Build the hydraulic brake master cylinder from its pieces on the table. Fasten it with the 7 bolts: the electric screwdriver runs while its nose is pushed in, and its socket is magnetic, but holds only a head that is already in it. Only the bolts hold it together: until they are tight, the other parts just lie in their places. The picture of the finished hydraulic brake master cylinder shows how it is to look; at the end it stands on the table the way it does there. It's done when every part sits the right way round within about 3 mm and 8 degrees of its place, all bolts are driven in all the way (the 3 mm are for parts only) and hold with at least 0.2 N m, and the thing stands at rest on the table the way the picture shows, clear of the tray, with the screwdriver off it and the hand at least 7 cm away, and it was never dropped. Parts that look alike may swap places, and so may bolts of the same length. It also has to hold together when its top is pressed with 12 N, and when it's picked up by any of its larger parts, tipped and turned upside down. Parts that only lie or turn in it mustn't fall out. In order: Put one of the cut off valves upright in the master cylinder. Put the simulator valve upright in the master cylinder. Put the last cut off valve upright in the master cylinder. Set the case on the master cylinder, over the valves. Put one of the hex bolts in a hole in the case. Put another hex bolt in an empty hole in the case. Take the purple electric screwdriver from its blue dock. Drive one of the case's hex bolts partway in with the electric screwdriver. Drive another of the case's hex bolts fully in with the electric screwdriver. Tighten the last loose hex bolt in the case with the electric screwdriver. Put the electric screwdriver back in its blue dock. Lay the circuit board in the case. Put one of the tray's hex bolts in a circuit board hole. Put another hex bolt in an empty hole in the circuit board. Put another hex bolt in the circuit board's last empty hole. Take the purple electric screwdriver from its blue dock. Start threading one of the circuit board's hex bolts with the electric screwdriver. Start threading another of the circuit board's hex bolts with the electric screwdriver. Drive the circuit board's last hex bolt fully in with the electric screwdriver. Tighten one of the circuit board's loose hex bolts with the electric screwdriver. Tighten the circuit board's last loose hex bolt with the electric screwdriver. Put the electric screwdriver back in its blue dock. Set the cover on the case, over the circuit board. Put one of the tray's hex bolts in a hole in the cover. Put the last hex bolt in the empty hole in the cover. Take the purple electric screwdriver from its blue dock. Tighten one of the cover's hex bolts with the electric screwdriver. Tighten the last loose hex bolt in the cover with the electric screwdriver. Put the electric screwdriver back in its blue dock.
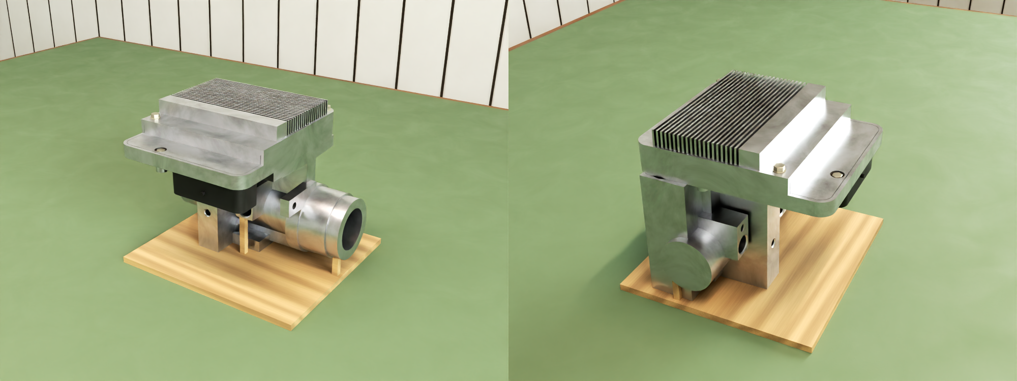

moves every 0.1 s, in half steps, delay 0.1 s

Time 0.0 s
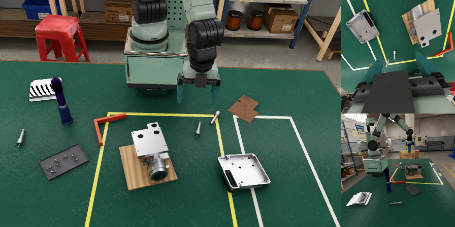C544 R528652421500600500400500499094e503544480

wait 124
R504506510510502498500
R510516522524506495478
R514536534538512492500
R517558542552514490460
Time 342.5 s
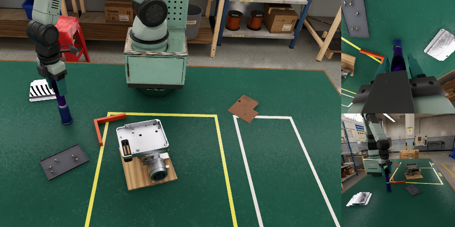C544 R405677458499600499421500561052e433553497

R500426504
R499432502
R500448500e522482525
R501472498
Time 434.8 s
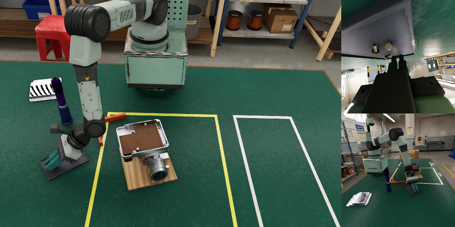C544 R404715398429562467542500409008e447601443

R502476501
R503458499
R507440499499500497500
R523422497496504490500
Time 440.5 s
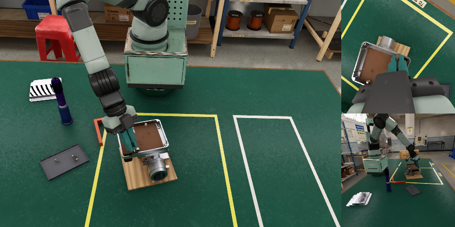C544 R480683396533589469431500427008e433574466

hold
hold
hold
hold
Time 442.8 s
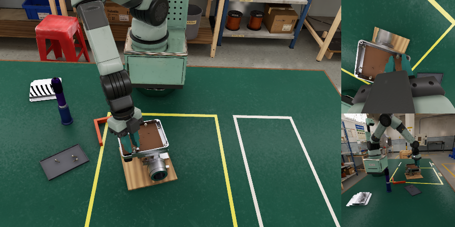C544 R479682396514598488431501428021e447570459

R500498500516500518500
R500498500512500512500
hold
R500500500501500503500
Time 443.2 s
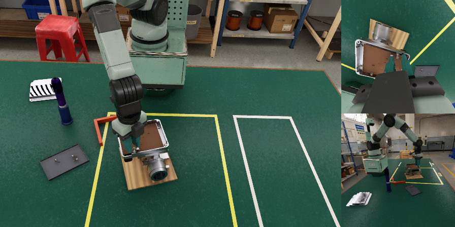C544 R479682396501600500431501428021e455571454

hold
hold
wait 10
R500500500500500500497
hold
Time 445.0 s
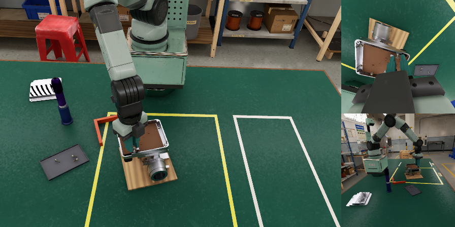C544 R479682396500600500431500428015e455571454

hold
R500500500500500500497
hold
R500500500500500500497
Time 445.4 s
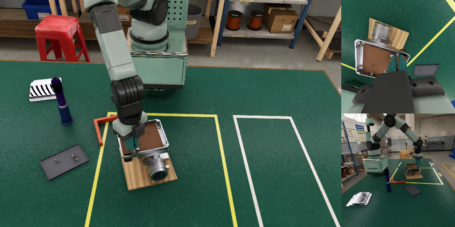C544 R479682396500600500431500428009e455571454

hold
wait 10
R500494500
R500484500
R499480502500508500500
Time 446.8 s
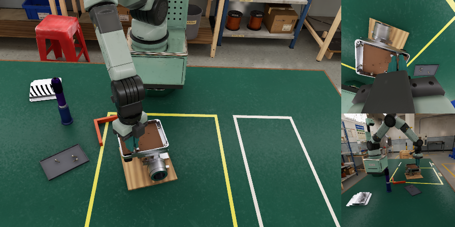C544 R479681396500600500431500428008e455571454

R500482504500526500500
R501490507500542500500
R502496510500552500500
R502504512500554500500
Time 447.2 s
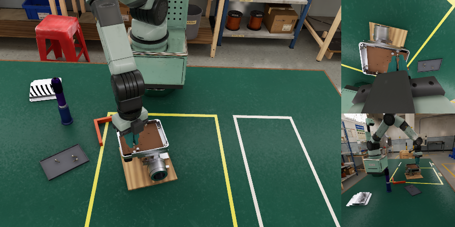C544 R479678397500600500419500441008e457567456

R500510511500544500500
R501516507500530500500
R500520504
R501520503
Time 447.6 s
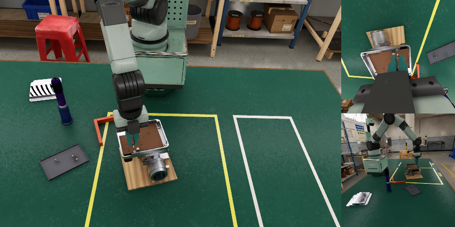C544 R480680399500600500404500470008e461565456

R502520501
R500516500
hold
R500502500
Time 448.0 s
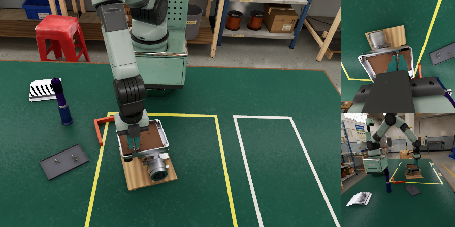C544 R480684399500600500404500471008e461568454

hold
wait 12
R499502502
R499504502
R497504501
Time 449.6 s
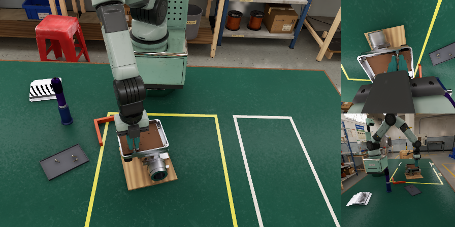C544 R480684400500600500404500471008e461568454

R500504500
hold
hold
hold
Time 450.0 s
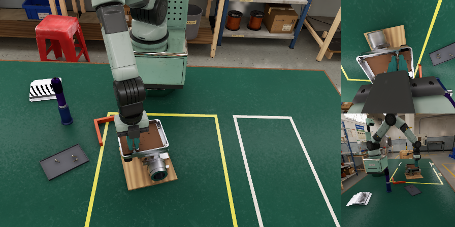C544 R480685400500600500404500471008e461568454

R498500499
hold
R498502499
R503502499e494504499
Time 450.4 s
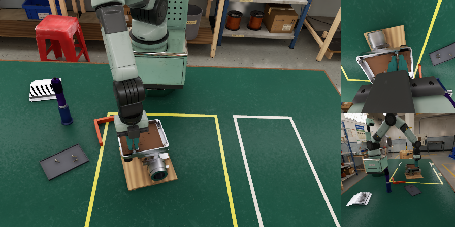C544 R479685400500600500404500471008e461568454

R502502501
hold
hold
hold
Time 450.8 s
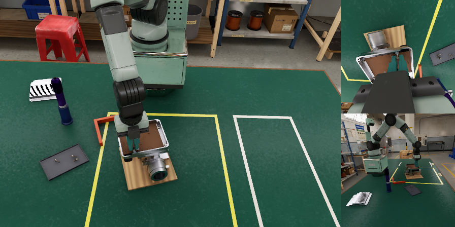C544 R480685400500600500404500471008e460569454

R500502500
R498504499
R498506499
R498508499
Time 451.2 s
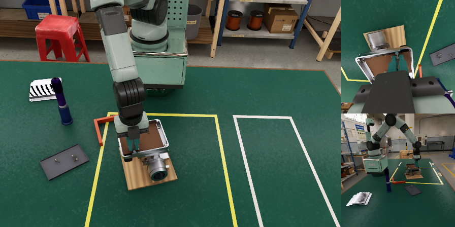C544 R479686400500600500404500471008e460569453

hold
R500502500
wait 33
R502500501500500500505
hold
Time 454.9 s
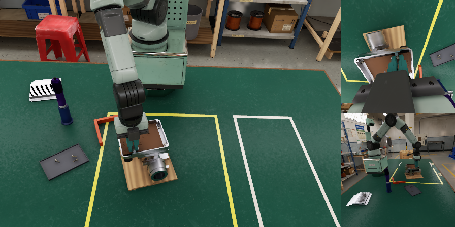C544 R479687399500600500404500471008e460570453

hold
hold
hold
hold
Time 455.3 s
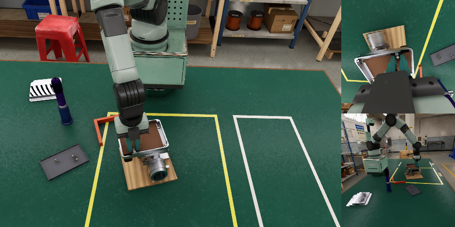C544 R480687400500600500404500471013e460569453

hold
hold
hold
R498492499
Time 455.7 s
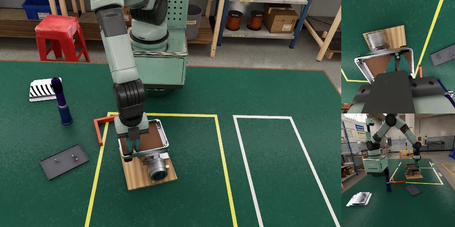C544 R480687400500600500404500471013e460569453

R500480500
R500472500
R500472500500500500517
R502478501
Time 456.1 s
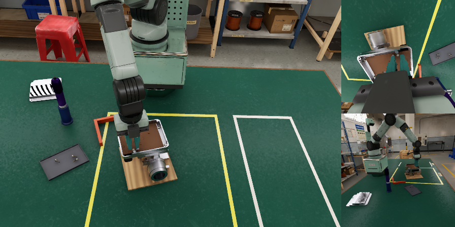C544 R479683400500600500404500471013e460567455

R502482501
R500490500
hold
hold
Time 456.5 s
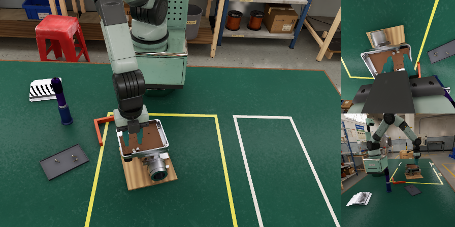C544 R480679400500600500404500471030e461565457

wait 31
R497494501501502498500
R487480501500510496500
R474472504501520492500
R462478508503534484500
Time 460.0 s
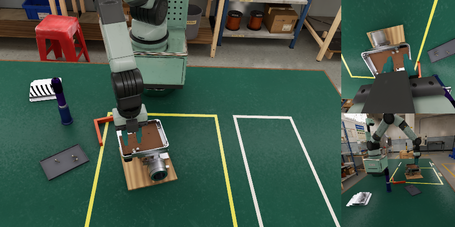C544 R478677400502600500403502474030e459564458

R455490509506548476500
R452498510507552473500
R453502513509552473494
R453504515513554475500
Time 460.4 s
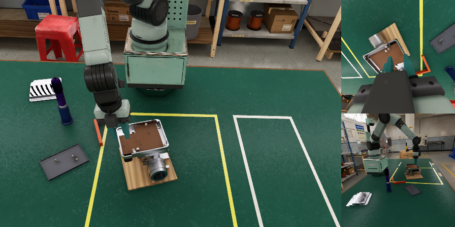C544 R469675402517598501402517506030e449565463

R451508514515554474500
R453510513518550473500e438534519
R454512511520550474492
R455514509522548473500
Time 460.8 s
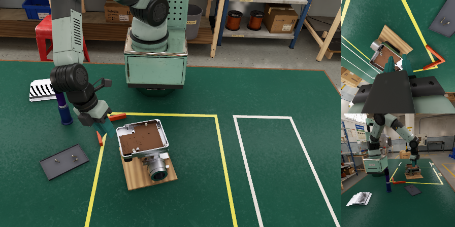C544 R459676404537593501417532546024e436570467

R455516509524546473500
R451518512526546474500
R450522511531546474500
R450526509533544473500
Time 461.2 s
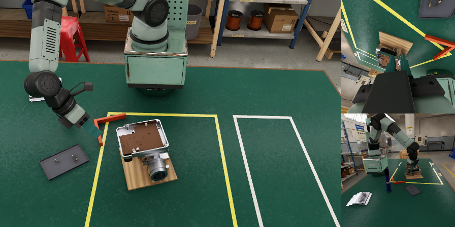C544 R449679407555584500447534577016e426579469

R447530512535544474500
R444536513537540474500
R443548513537536474500
R443564513533530479500
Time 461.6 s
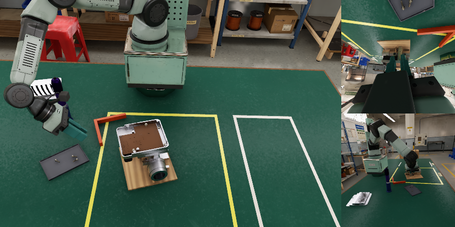C544 R437686409570571501481518597016e418593469

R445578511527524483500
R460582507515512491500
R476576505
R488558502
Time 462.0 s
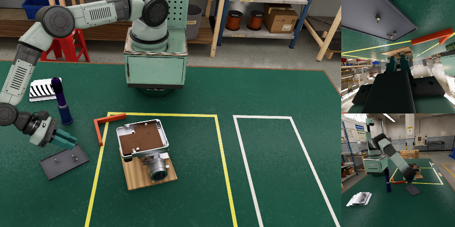C544 R426701411579561501499500600016e414616466

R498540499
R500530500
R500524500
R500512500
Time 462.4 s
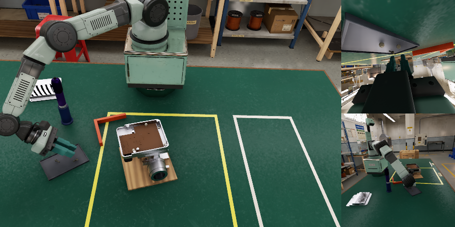C544 R425711412579561501499500600016e415626465

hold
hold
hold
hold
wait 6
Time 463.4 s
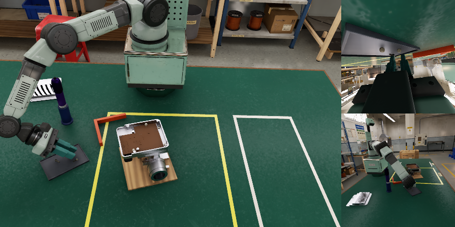C544 R425713412579562501499500600016e415627465

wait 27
R497496501500502500505
R490480502500504500500
R479470504500506500500
R465474507500508500500
R461490510501508498500
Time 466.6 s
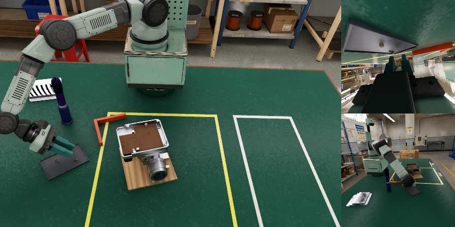C544 R422709412579562498502500600021e414624466

R478506506
R497518501
R503524499
R500520500
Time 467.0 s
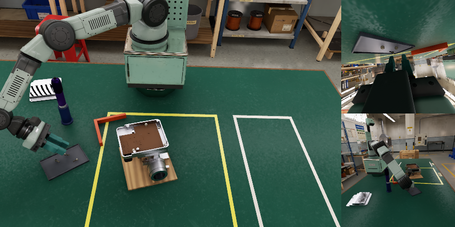C544 R417709413579561496505500600021e413627468

R502512501
hold
R500500500
hold
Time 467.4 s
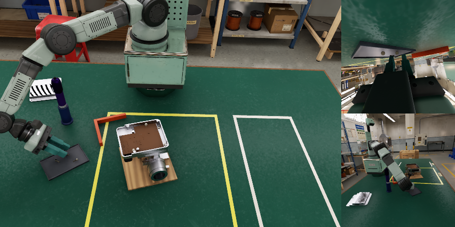C544 R418712413579561496505500600021e413629468

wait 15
R500504500
R498508499
R498510499
R500512500
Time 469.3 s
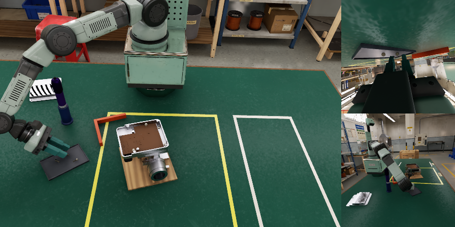C544 R417713413579561496505500600021e413630468

R500510500
R501508498
hold
R499500502
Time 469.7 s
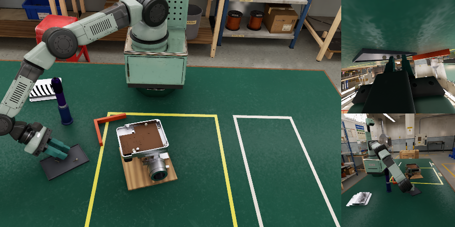C544 R417715413579561496505500600021e414633467

R499500502
hold
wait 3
R502500501500500500497
hold
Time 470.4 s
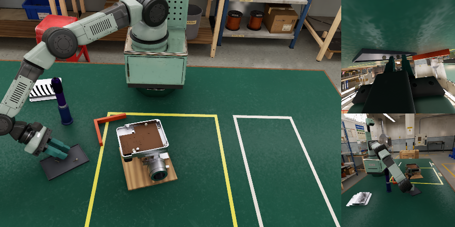C544 R417715413579561496505500600021e414633467

hold
R500500500499500502497
hold
R498500499500500500497
